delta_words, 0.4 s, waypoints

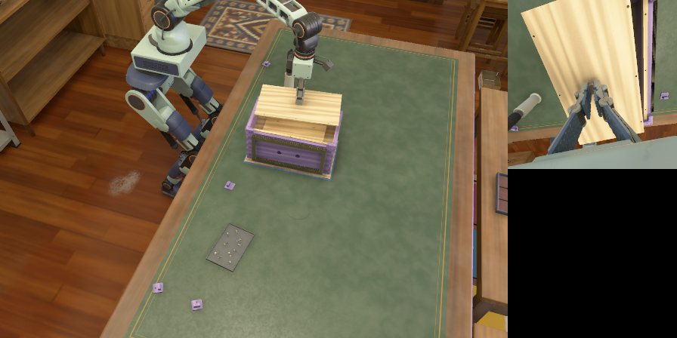R 152 1022 1157, 0 100 0, -20 0 -98, 7. Base. Camera 2000, 0 77 64, 100 1 0

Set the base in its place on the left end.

R left 5 down 18 near 11 tipnear 1 cw 4 close 7 B500500500
